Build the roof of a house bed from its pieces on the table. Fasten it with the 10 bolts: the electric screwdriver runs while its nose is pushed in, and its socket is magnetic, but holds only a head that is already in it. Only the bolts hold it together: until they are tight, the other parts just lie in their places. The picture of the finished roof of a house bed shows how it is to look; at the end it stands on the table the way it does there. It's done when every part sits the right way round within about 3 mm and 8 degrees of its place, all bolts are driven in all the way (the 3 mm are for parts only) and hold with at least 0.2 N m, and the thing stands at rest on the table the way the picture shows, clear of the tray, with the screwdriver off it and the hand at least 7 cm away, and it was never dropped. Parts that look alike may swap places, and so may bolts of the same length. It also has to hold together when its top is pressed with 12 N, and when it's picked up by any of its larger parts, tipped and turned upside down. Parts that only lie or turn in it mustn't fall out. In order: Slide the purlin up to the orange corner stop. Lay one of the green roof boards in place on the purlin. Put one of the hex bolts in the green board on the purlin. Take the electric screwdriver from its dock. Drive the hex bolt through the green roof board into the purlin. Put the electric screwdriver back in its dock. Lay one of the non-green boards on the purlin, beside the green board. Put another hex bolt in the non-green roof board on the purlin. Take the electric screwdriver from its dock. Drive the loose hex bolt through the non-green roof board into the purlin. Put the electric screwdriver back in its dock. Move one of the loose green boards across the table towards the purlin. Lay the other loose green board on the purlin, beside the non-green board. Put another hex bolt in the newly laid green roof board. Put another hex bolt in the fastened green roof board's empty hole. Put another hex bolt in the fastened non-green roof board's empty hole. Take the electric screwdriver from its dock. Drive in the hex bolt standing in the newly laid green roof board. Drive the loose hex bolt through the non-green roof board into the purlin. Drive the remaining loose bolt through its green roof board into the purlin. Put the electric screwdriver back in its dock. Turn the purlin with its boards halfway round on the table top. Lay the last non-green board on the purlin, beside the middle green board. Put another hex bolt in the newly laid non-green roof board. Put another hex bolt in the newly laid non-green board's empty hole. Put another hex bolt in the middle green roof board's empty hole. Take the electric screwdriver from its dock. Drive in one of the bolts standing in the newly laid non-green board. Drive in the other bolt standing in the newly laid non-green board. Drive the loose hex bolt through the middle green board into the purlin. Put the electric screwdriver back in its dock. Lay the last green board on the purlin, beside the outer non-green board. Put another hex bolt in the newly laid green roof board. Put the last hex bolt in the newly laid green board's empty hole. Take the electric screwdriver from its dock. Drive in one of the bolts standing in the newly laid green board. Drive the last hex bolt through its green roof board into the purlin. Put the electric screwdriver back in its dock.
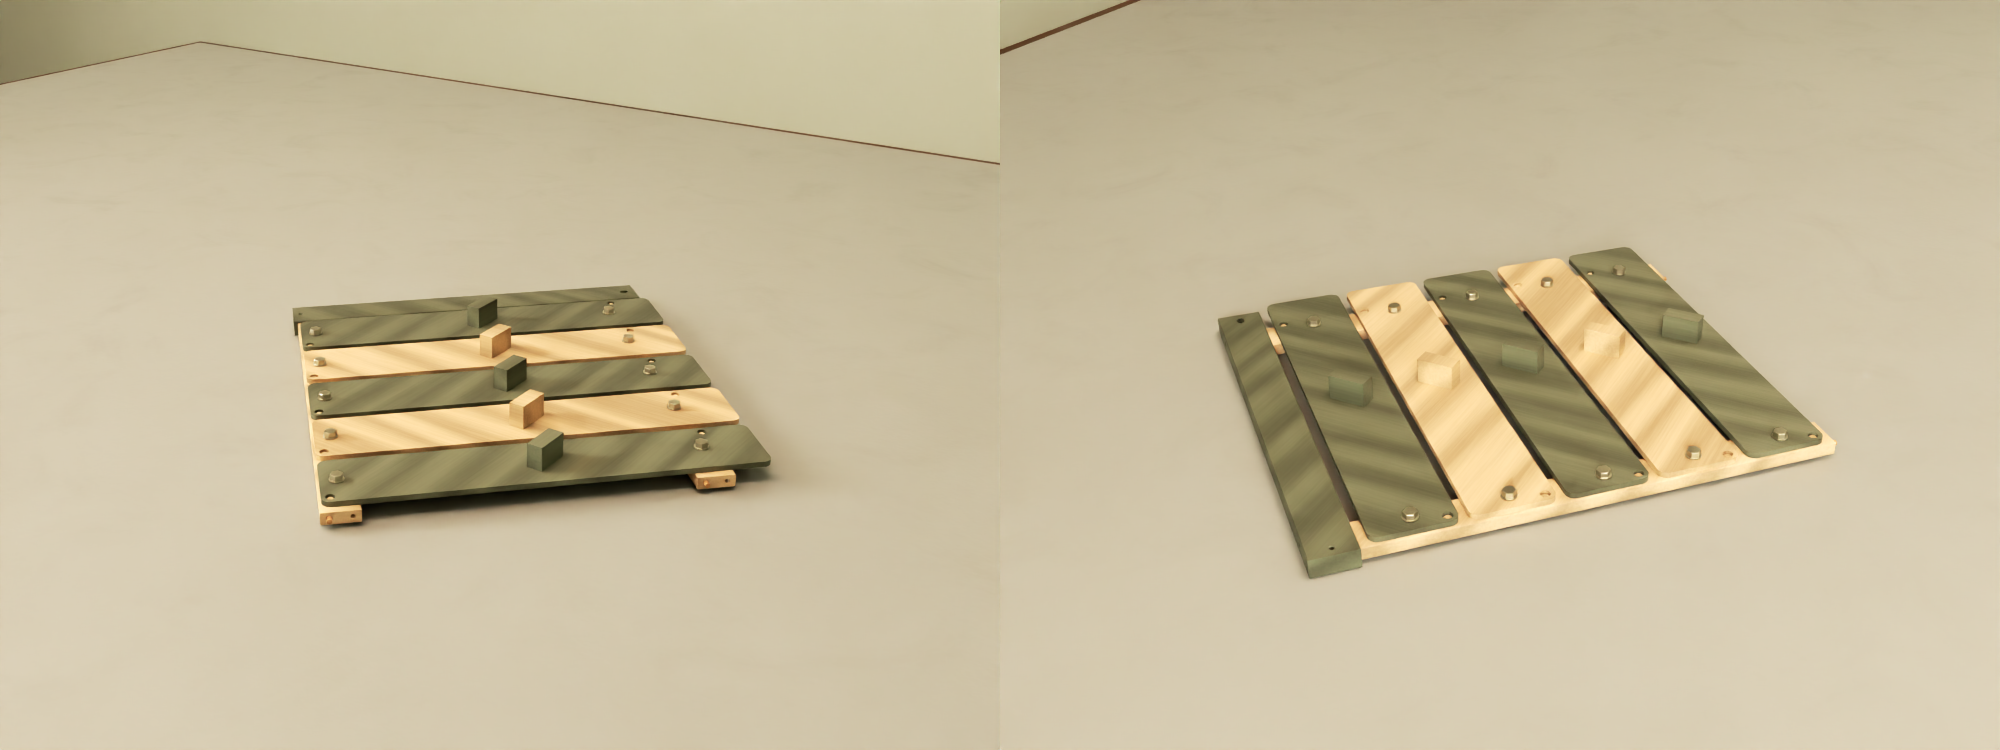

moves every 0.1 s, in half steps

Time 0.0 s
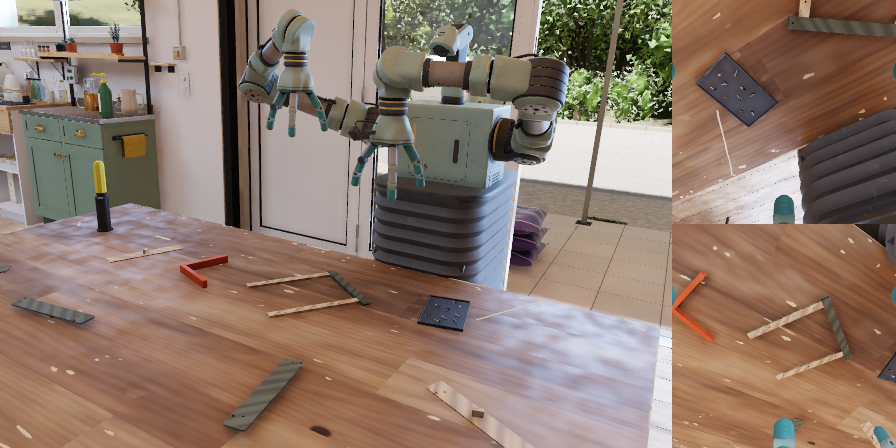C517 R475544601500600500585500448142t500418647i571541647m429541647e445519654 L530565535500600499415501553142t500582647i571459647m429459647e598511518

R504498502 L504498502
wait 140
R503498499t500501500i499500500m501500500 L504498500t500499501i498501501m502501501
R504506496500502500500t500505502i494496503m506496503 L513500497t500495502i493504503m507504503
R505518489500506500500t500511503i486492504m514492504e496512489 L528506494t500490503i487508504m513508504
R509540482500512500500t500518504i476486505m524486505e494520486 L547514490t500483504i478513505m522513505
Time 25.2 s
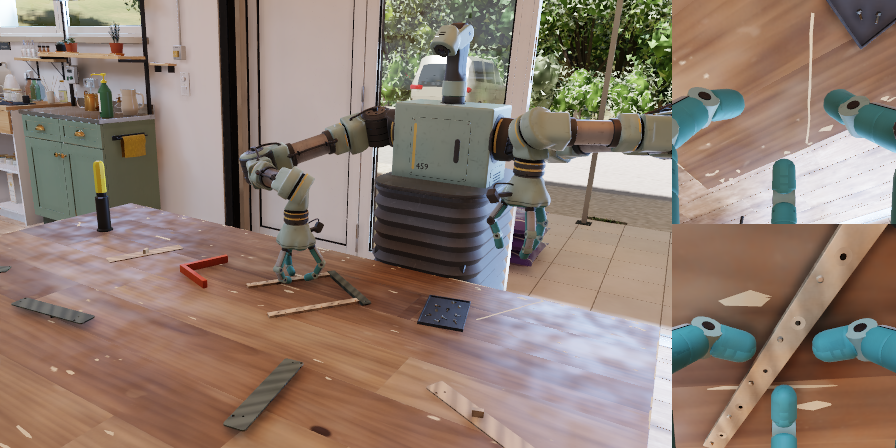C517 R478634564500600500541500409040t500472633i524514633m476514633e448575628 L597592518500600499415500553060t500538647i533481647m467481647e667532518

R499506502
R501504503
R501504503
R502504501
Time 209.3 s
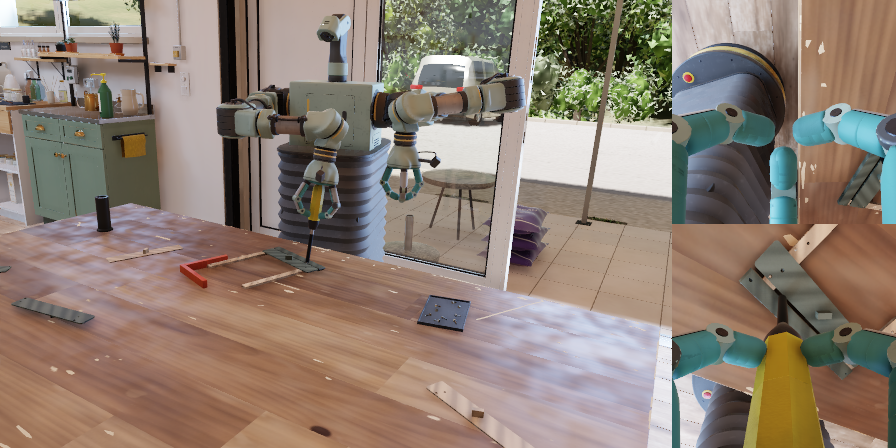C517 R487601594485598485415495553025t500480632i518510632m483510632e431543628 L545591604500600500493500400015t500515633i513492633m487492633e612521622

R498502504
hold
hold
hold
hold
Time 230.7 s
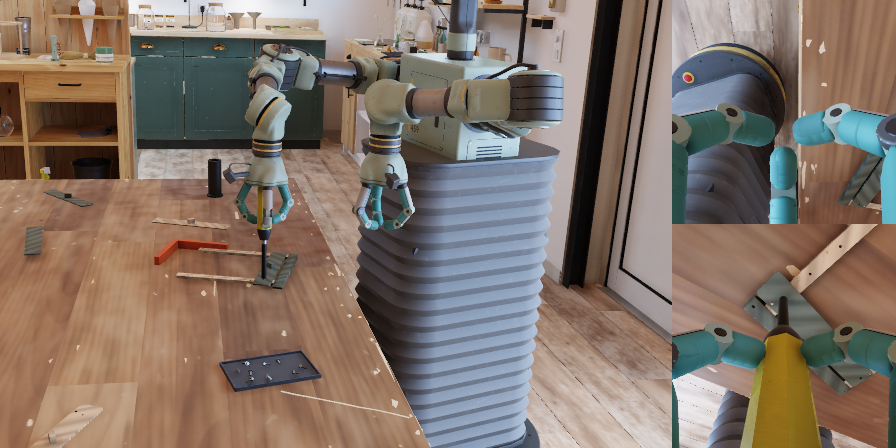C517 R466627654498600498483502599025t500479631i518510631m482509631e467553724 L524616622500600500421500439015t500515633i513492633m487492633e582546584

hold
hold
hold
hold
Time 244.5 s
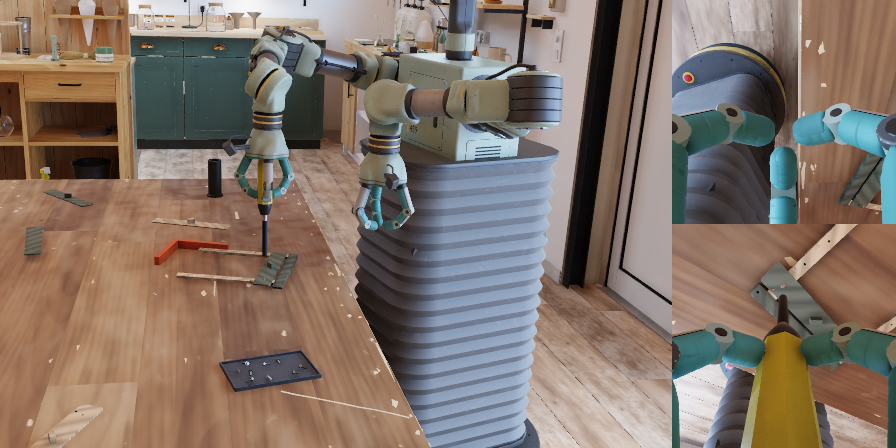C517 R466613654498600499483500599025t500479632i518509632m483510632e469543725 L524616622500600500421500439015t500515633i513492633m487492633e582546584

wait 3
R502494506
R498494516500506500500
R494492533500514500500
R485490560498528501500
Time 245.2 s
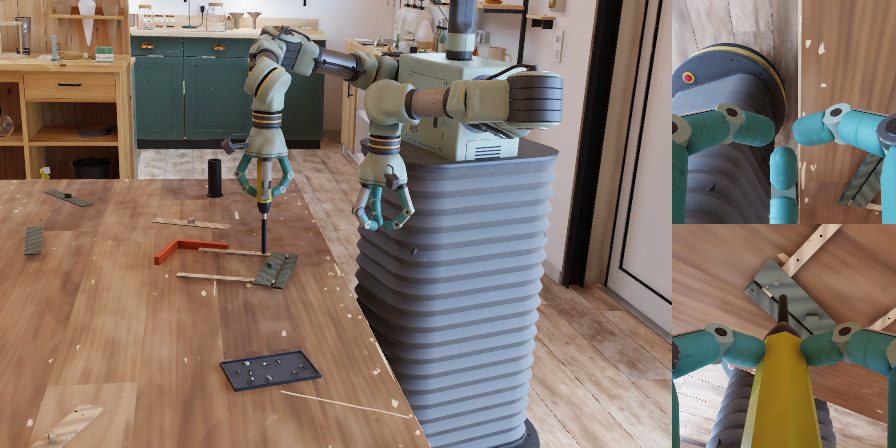C517 R465612658498600499489500599025t500479632i518509632m483510632e467543727 L524616622500600500421500439015t500515633i513492633m487492633e582546584

R479486584498540501500
R471484602499550498500
R471484611499556498500
R470486613499560498500
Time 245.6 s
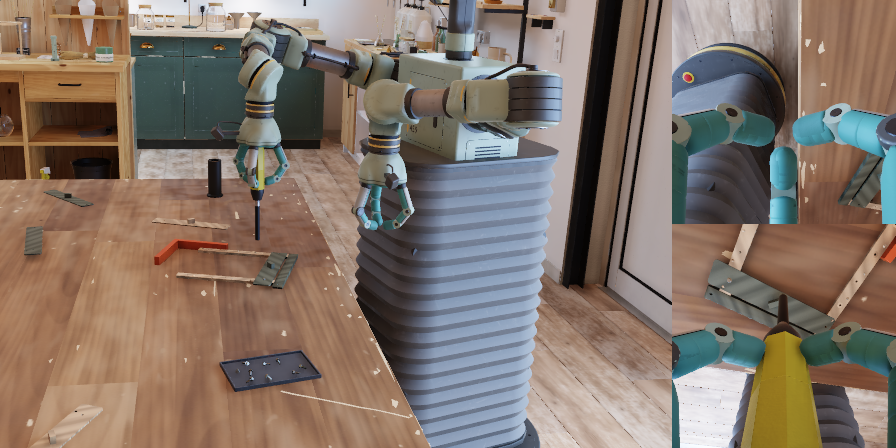C517 R460611674498600499517501599025t500479632i518509632m483510632e460541744 L524616622500600500421500439015t500515633i513492633m487492633e582546584

R470488613501560497500
R471486612501560497500
R472484614502560499500
R473484616500560500500
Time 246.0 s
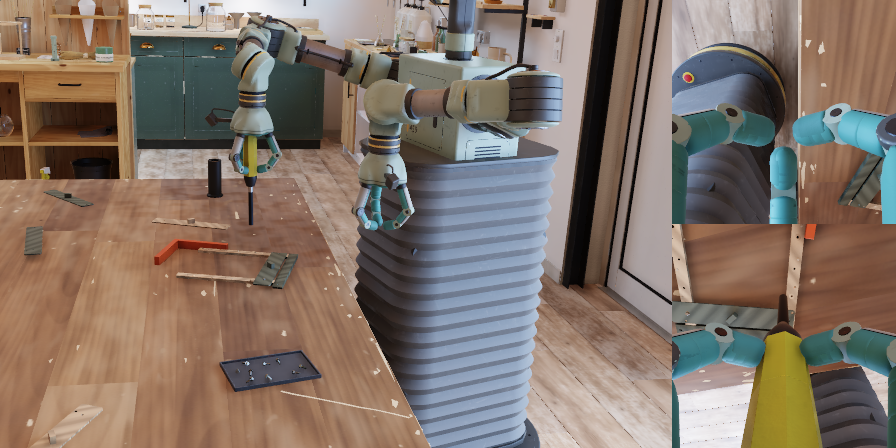C517 R454608697499600499558501582025t500479632i518509632m483510632e457540765 L524616622500600500421500439015t500515633i513492633m487492633e582546584

R471484617502558499500
R469486618501558497500
R470486615502558499500
R470486615500560500500
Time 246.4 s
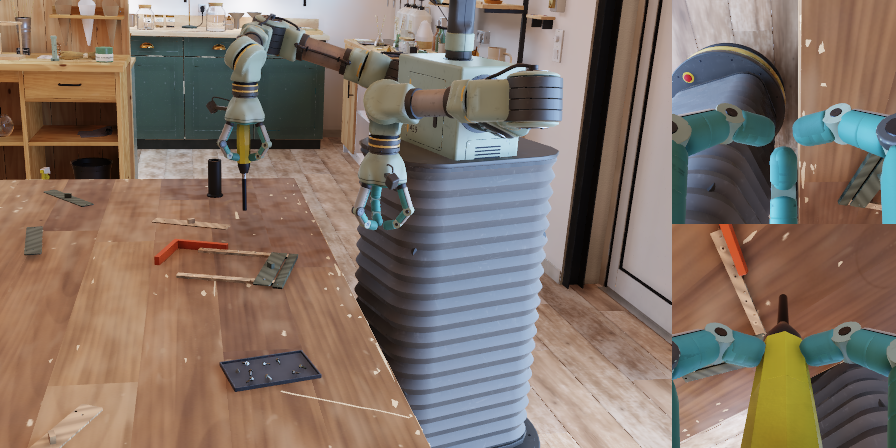C517 R448607719499600500584501554025t500479632i518509632m483510632e458540786 L524616622500600500421500439015t500515633i513492633m487492633e582546584

R468482614502560499500
R466482615502560499500
R468482614502558499500
R472482614500558500500
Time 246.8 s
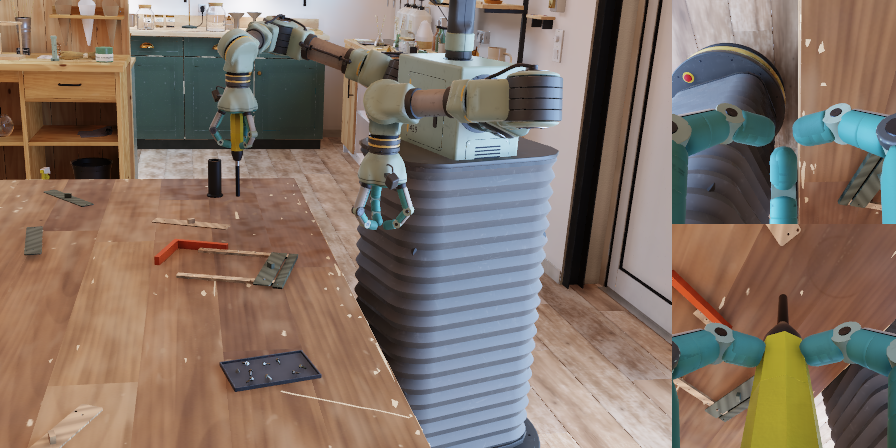C517 R442604741500600500598500518025t500479632i518509632m483510632e463541805 L524616622500600500421500439015t500515633i513492633m487492633e582546584

R472482614500558500500
R473484616502560499500
R473484616502560499500
R472482614502560499500
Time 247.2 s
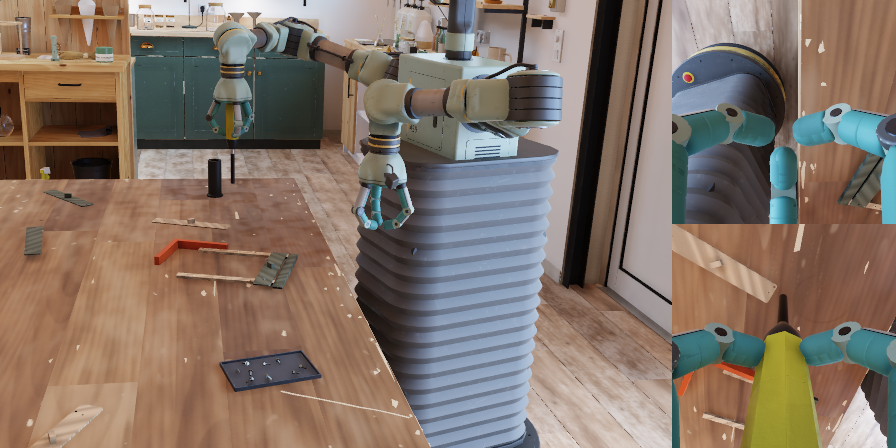C517 R437601763501600500598499478025t500479632i518509632m483510632e471544822 L524616622500600500421500439015t500515633i513492633m487492633e582546584

R474482614502558499500
R472482614502558499500
R472484614503560501500m512492492
R472484614503560501500
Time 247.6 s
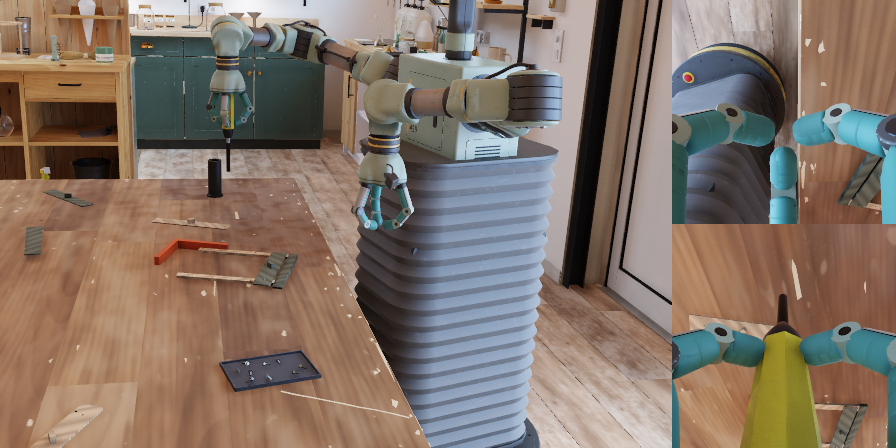C517 R431599784501600500582499443025t500479632i518509632m483510632e479547833 L524616622500600500421500439015t500515633i513492633m487492633e582546584

R472484614504560500500
R471484612504558499500
R473482610502558499500
R471482611503558501500
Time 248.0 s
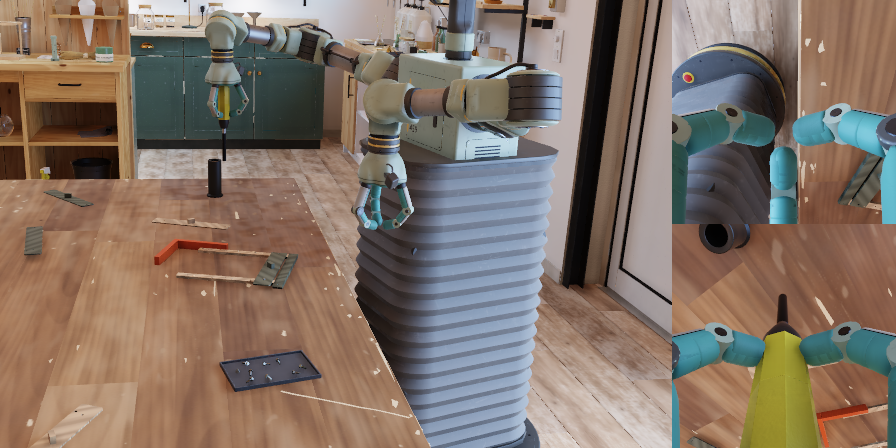C517 R426597803502600501558499419025t500479632i518509632m483510632e484550839 L524616622500600500421500439015t500515633i513492633m487492633e582546584

R471482612503558501500
R471482602504554500500
R477482584504546500500e495486493
R482486557503532501500
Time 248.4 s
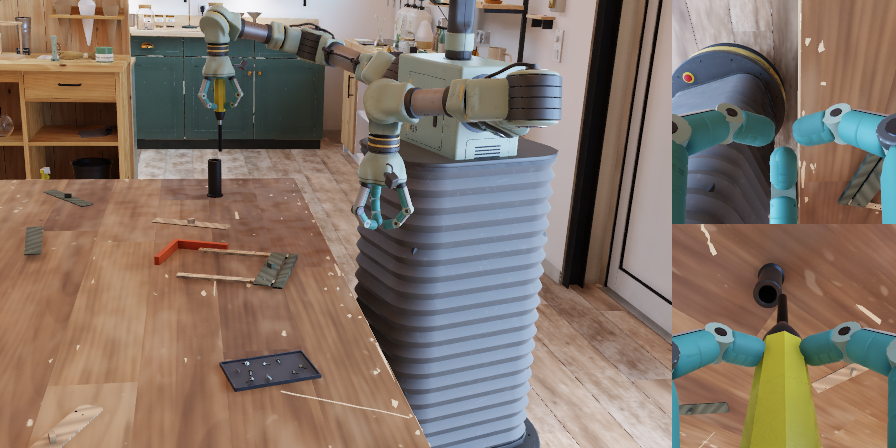C517 R421595824503600501523501403025t500479632i518509632m483510632e486550840 L524615623501600500421500439015t500515633i513492633m487492633e582546584

R490490534503520501500
hold
R501494504
R502494499
hold
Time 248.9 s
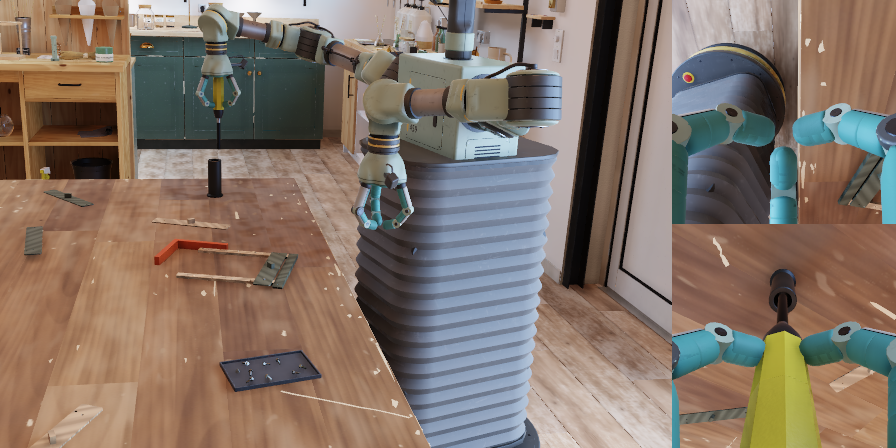C517 R419595827503600502517501402025t500479632i518509632m483510632e485549840 L524616623501600500421500439015t500515633i513492633m487492633e582546584

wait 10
Rm511492492
hold
hold
hold
hold
R504496499
R500502496499500503500
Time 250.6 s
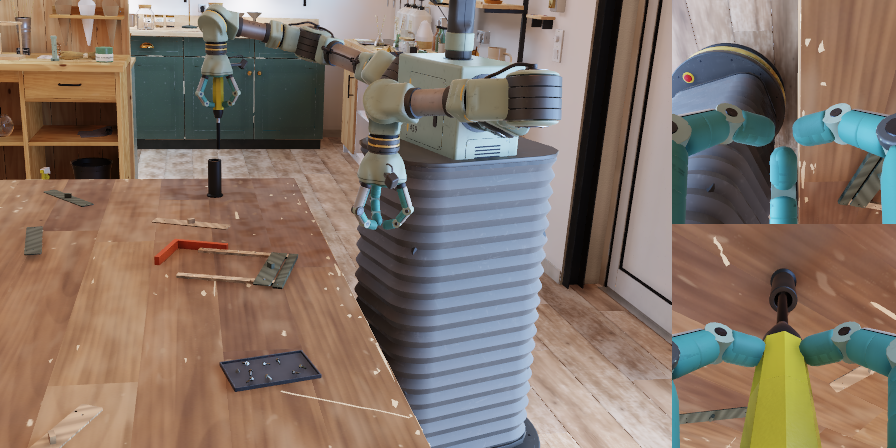C517 R419595827503600502518501402025t500479632i518509632m483510632e485549839 L524616623501600500421500439015t500515633i513492633m487492633e582546584

R498510494
R493520494497502503500i487490490
R493526494497502503500
R495530493497500503500
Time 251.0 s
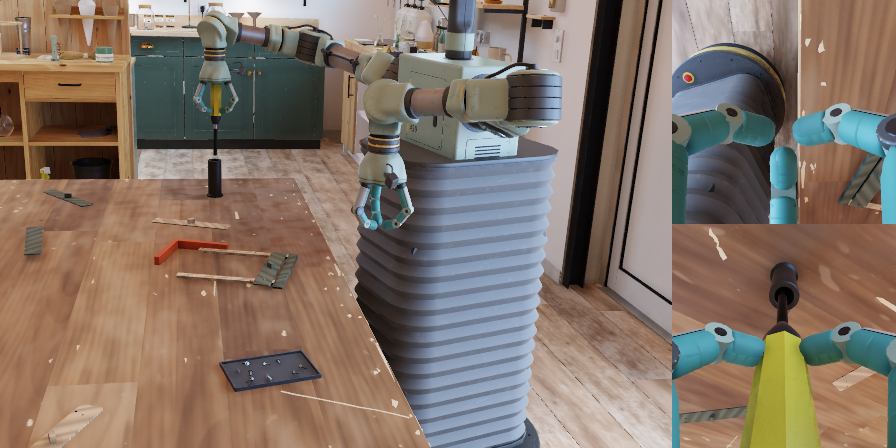C517 R417600826501600500517500401024t500479632i518509632m483510632e485551840 L524616623501600500421500439015t500515633i513492633m487492633e582546584

R500532496
R501534497499500503500
R502534499
R504536499
